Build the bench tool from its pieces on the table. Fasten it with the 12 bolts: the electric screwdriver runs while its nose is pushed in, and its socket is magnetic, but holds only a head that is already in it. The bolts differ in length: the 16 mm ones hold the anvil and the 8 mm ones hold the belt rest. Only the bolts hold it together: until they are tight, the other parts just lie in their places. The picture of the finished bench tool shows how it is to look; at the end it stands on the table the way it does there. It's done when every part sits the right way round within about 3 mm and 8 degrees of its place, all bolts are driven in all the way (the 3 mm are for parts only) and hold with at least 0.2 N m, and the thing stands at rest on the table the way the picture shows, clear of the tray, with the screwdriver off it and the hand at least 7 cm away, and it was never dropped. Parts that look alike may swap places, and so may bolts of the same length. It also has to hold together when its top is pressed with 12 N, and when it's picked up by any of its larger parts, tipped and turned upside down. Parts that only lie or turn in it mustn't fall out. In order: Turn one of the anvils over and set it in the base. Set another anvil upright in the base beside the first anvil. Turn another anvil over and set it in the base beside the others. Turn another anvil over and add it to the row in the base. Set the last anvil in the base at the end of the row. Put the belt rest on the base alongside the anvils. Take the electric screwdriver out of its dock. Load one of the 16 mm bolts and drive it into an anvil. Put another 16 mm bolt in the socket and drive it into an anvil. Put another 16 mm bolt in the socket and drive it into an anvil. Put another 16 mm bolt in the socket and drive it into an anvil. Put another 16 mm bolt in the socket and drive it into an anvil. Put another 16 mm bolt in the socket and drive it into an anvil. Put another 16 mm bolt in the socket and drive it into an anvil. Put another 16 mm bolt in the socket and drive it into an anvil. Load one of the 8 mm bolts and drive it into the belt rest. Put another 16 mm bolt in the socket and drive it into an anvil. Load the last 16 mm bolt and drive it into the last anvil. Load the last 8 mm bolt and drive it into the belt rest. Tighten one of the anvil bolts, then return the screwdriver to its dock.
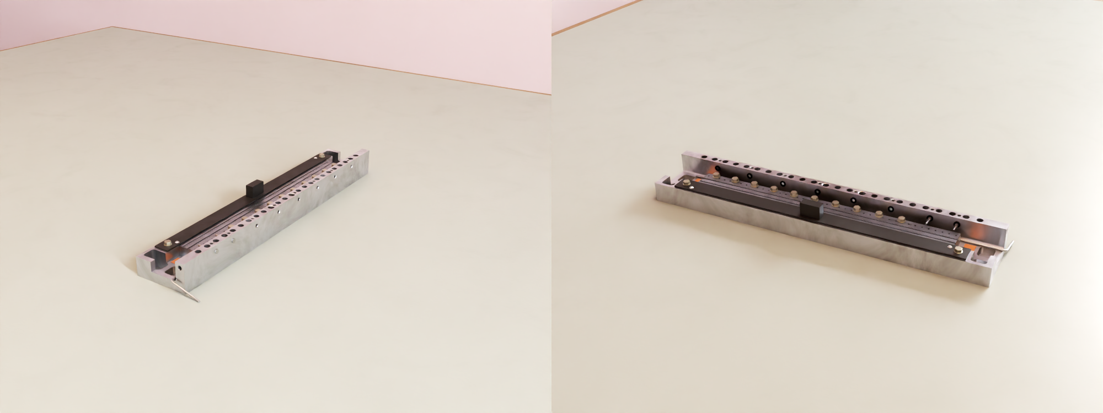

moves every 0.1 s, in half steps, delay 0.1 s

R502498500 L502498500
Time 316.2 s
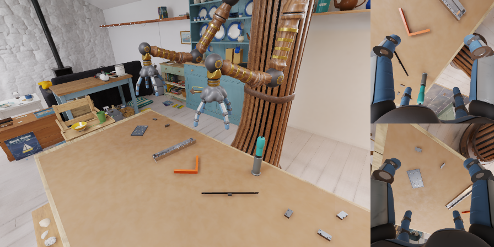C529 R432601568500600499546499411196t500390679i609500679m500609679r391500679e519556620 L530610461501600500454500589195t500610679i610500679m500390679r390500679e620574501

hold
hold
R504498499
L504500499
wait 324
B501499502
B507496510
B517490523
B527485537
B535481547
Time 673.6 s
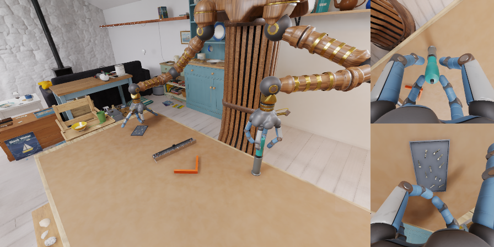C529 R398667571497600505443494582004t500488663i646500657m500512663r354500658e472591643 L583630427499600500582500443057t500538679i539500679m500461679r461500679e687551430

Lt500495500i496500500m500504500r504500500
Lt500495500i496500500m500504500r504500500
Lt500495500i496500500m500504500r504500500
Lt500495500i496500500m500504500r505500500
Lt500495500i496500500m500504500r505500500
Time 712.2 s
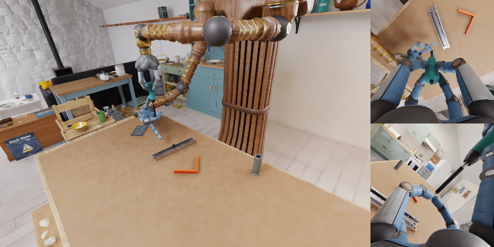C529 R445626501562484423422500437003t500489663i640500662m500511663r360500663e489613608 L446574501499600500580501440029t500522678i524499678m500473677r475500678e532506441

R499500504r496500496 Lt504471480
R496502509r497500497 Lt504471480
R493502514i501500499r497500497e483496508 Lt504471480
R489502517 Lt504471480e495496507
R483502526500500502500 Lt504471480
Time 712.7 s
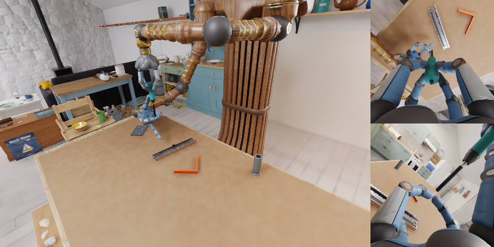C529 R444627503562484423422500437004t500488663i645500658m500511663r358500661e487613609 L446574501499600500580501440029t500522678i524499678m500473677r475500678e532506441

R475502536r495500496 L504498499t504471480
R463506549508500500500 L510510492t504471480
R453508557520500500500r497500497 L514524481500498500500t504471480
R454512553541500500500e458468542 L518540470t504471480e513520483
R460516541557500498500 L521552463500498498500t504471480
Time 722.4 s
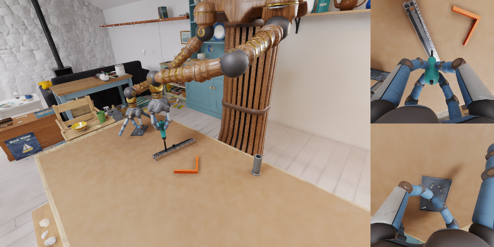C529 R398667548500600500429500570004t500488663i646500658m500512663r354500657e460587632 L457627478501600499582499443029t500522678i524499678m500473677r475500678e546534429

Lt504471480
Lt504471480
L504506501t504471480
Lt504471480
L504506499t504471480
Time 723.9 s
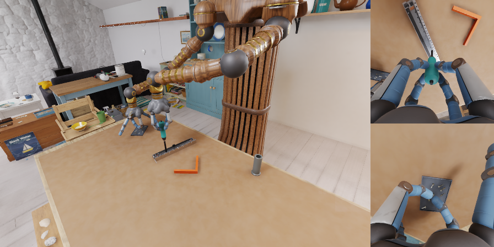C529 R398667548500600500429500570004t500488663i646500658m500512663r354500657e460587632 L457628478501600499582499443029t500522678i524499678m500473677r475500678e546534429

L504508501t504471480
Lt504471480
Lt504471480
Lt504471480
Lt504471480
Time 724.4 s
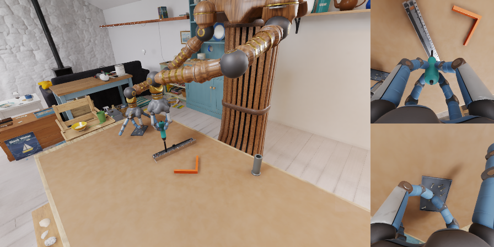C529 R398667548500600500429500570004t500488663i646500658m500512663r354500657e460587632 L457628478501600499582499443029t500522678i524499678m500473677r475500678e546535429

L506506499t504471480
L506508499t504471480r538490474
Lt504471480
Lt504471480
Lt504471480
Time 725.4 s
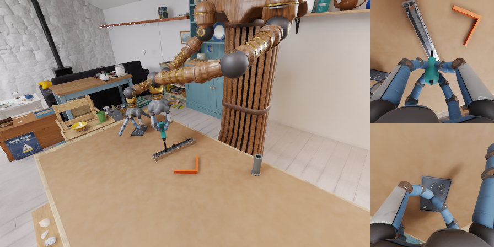C529 R398667548500600500429500570004t500488663i646500658m500512663r354500657e460587632 L457628478501600499582499443029t500522678i524499678m500473677r475499678e546535429

Lt504472481i468507479r540486473
L504508501t503472481i470511480m509549459r541482472
Lt503472481
Lt503472481r540486473
Lt503471481i466504478m501549459e568870667
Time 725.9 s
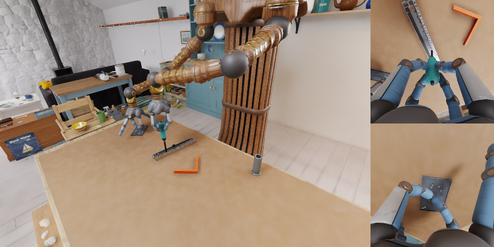C529 R398667548500600500429500570004t500488663i646500658m500512663r354500657e460587632 L457628478500600499582499443029t500522678i523499678m498473677r474499678e546535429

Lt503471480i465502477r538490474
Lt503472481i464502477m498550458
Lt503473482i463501476m497551456
Lt504472481m495550457r537493475
Lt504472482i462496476r535496476
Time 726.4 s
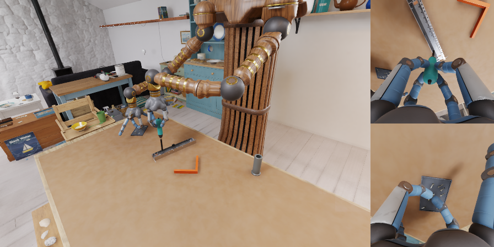C529 R397667548500600500429500570004t500488663i646500658m500512663r354500657e460588632 L452626485497600500578502437029t500521677i525502679m505473678r477495677e550568442

Lt504472482i462494476m491550458
Lt504472481i463492477m489549459r534498477
Lt504471481
Lt504471480i463491476m489548460r535498477e495506513
Lt504471480i464491477m489548460r535498476
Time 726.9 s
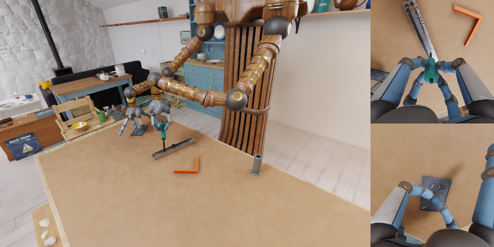C529 R398667548500600500429500570004t500488663i646500658m500512663r354500657e460587632 L458629478500600500582500443028t500522678i525504679m506474676r477496677e555581450

Lt504471480i467491480r537498475
Lt505471481i465493479r538497474
Lt504471481i465497478r539494473
Lt504472481i467501479r541492472
Lt504472481i468502480m502548460r541490472
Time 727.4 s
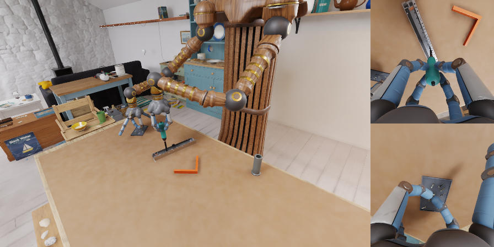C529 R398667548500600500429500570004t500488663i646500658m500512663r354500657e460587632 L458629478501600499582499443028t500521677i521496677m494474677r473502679e555582451

Lt504472481i469503480
Lt504472481m503548460
Lt504472481m504548460r542489471
Lt503472481i468504479
Lt500471481i463503471m506542472r545498468
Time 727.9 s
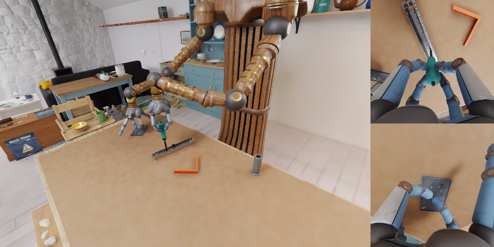C529 R398667548500600500429500570004t500488663i646500658m500512663r354500657e460587632 L458629478501600499582499443028t500521677i521497677m494474676r473502679e555582451

Lr545500468
Li462502470m504543471
Li463503471r545498467
hold
Li463503472
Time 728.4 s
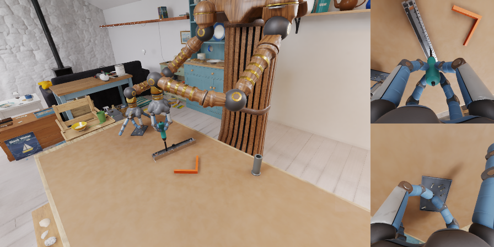C529 R398667548500600500429500570004t500488663i646500658m500512663r354500657e460587632 L457629478501600499582499443028t500521677i521497677m495474677r473502679e555582451

Lr545498468
hold
hold
Lr545497468
hold
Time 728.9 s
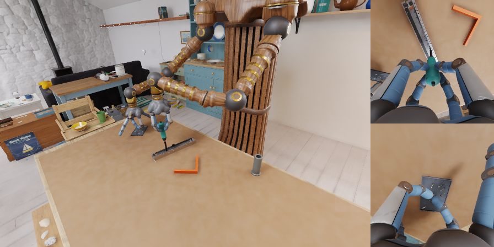C529 R398667548500600500429500570004t500488663i646500658m500512663r354500657e460587632 L457629478500600499582499443028t500521677i521496676m494474677r473502679e555582451

hold
Li463504473
hold
Li464505473r545496467
hold
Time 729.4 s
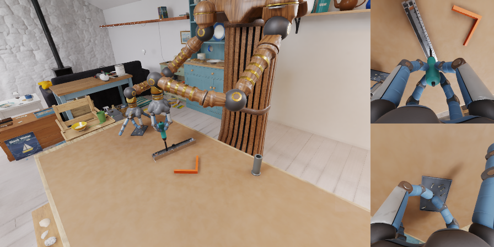C529 R398667548500600500429500570004t500488663i646500658m500512663r354500657e460587632 L458629478501600499582499443028t500521677i521496676m494474677r473502679e555582451

hold
hold
hold
hold
hold
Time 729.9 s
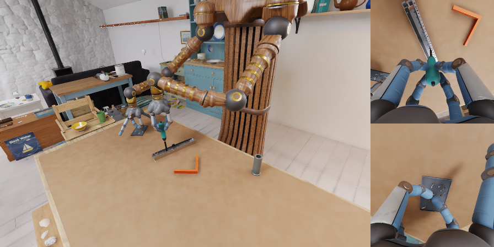C529 R398667548500600500429500570004t500488663i646500658m500512663r354500657e460587632 L458629478500600499582499443027t500521677i521497676m495474677r473502679e555582451

hold
hold
Lr545496468
hold
hold
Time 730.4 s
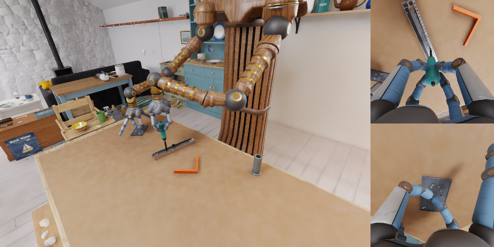C529 R398667548500600500429500570004t500488663i646500658m500512663r354500657e460587632 L458629478501600499582499443027t500521677i521497676m495474677r473502679e555582451

hold
hold
Li464504474m503543470
hold
hold
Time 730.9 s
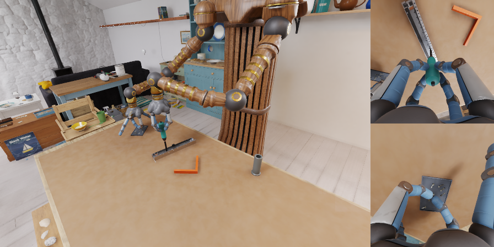C529 R398667548500600500429500570004t500488663i646500658m500512663r354500657e460587632 L458629478501600499582499443027t500521677i521497676m495474677r473502679e555582451

Li464505474
Lt500470480
Lr545495468
hold
hold
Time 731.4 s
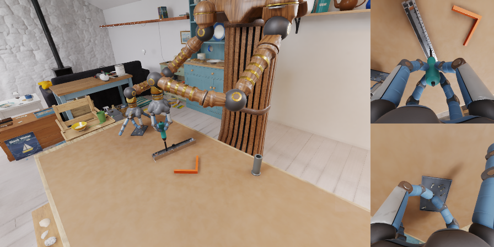C529 R398667548500600500429500570004t500488663i646500658m500512663r354500657e460587632 L458629478501600499582499443027t500521677i521496676m495474677r473502679e555582451

hold
hold
hold
hold
Li465506475
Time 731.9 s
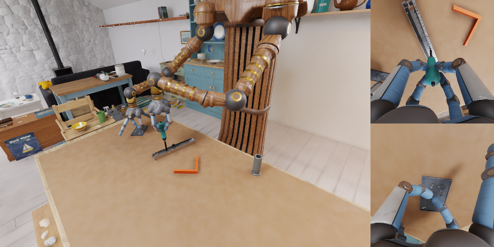C529 R398667548500600500429500570004t500488663i646500658m500512663r354500657e460587632 L458629478501600499582499443027t500521677i521496676m495474677r473502679e555582451

Lm504543469
hold
Lr545495468
hold
hold
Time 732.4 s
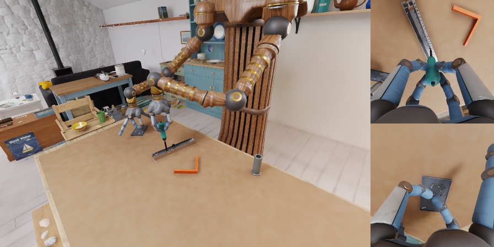C529 R398667548500600500429500570004t500488663i646500658m500512663r354500657e460587632 L458629478501600499582499443027t500521677i521497676m495474677r473502679e555582451

hold
hold
hold
hold
Lr544495468
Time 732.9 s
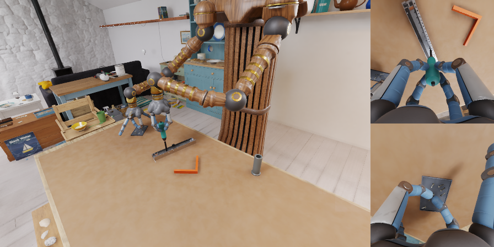C529 R398667548500600500429500570004t500488663i646500658m500512663r354500657e460587632 L458629478501600499582499443027t500521677i521497676m495474677r474502679e555582451

hold
Lm503543469
hold
hold
hold
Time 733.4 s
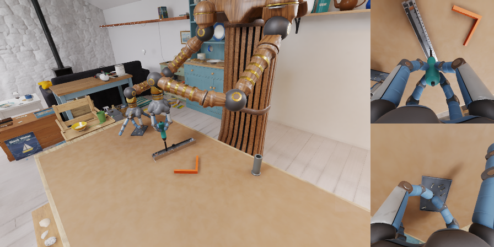C529 R398667548500600500429500570004t500488663i646500658m500512663r354500657e460587632 L458629478501600499582499443027t500521677i521497676m495475677r474502679e555582451

hold
Li465505476
hold
hold
hold
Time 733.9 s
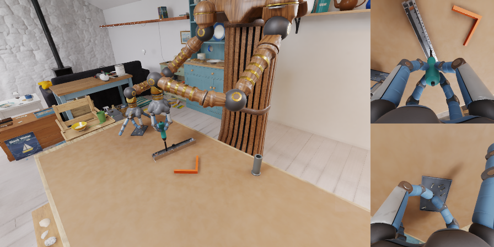C529 R398667548500600500429500570004t500488663i646500658m500512663r354500657e460587632 L458629478501600499582499443027t500521677i521497676m495474677r474502679e555582451

hold
hold
hold
Lt501470480m503543468
Lt501470480
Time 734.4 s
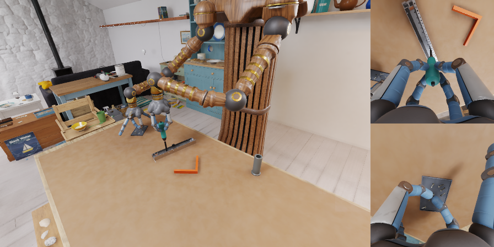C529 R398667548500600500429500570004t500488663i646500658m500512663r354500657e460587632 L458629478501600499582499443027t500521677i521497676m495474677r473502679e555582451

Lt501470480
Lt501470480
Lt501470480
Lt501470480m503544468
Lt501470480
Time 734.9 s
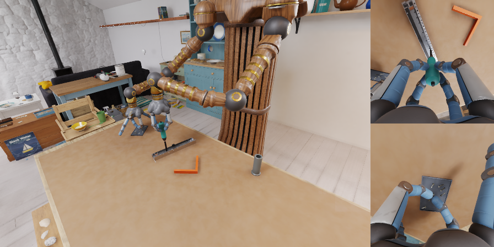C529 R398667548500600500429500570004t500488663i646500658m500512663r354500657e460587632 L458629478501600499582499443027t500521677i521497676m495474677r473502679e555582451

Lt501470480
Lt501470480i466505476
Lt501470480
Lt501470480i466506476
Lt501470480
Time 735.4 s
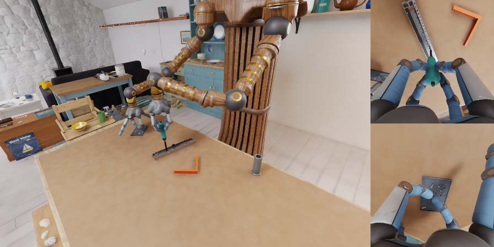C529 R398667548500600500429500570004t500488663i646500658m500512663r354500657e460587632 L458629478501600499582499443027t500521677i521496676m494475677r473502679e555582451

Lt501470480
Lt501470480
Lt501470480
Lt501470480
Lt501470480i466506477
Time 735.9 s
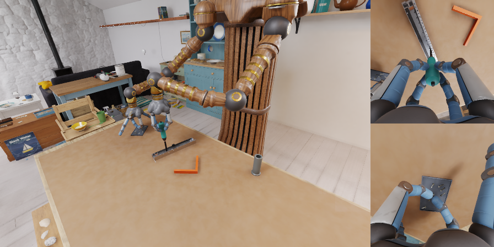C529 R398667548500600500429500570004t500488663i646500658m500512663r354500657e460587632 L458629478501600499582499443027t500521677i521497676m494474677r473502679e555582451

Lt501470480
Lt501470480
Lt501470480
Lt501470480
Lt501470480
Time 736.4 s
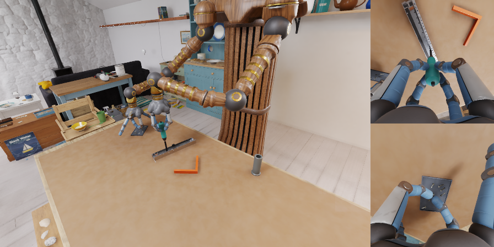C529 R398667548500600500429500570004t500488663i646500658m500512663r354500657e460587632 L458629478501600499582499443027t500521677i522497676m495474677r473501679e555582451

Lt501470480
Lt501470480r544496469
Lt501470480
Lt501470479m503544467
Lt501470479
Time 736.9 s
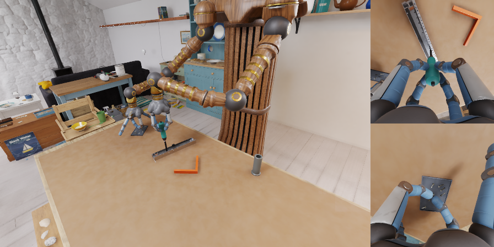C529 R398667548500600500429500570004t500488663i646500658m500512663r354500657e460587632 L458629478501600499582499443027t500521677i522497677m495474677r474501679e555582451

Lt501470480i466505477
Lt501470480
Lt501470480
Lt501470480
Lt501470480
